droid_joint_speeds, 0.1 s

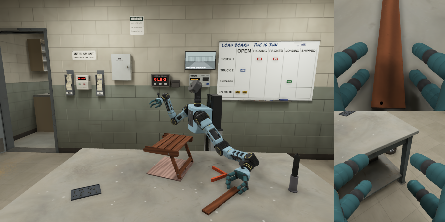R joints 26 43 29 126 92 -91 81, 441 -270 321, 66 67 -34, 71 -70 0, 45, tips 18 -31 131, 19 31 131, -19 31 131, -19 -31 131. L joints -29 33 105 64 78 -72 24, 66 822 28, 72 53 -44, 59 -81 0, 49, tips 19 33 131, 19 -32 131, -19 -34 131, -19 33 131. Torso joints 547. Base. Camera 546 1752 625, -12 -98 -18, -99 12 0

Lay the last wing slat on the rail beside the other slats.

[0.00, 0.00, 0.00, 0.00, 0.00, 0.00, 0.00, 0.59, 0.000, 0.000, 0.000, 0.000, 0.000, 0.000, 0.000, 0.000, 0.000, 0.000, 0.000, 0.000, -0.06, 0.00, 0.04, 0.15, -0.01, -0.06, 0.16, 0.56, 0.000, 0.000, 0.000, 0.000, 0.000, 0.000, 0.000, 0.000, 0.000, 0.000, 0.000, 0.000, 0.000, 0.000, 0.000, 0.00]
